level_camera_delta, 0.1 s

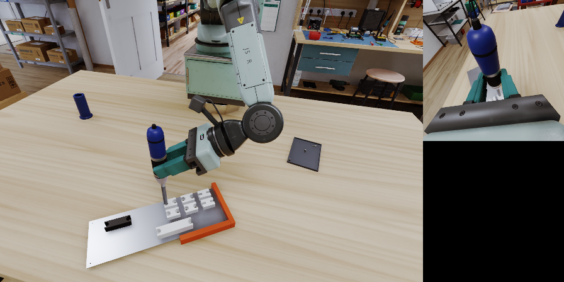R -92 332 343, -88 48 -2, -2 0 100, 32. Camera 1247, 2 61 79, 100 -3 0

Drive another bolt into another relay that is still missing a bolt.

R500502500500500500468
